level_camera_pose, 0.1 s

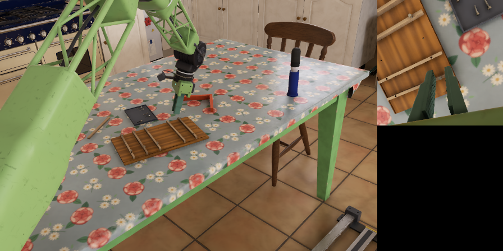R -94 586 1117, -30 95 -10, -24 3 97, 18. Base. Camera 633, -4 50 87, 100 7 0
R476646529470595490476503597018 B500500500

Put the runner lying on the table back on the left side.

R473646529483599499476497597018
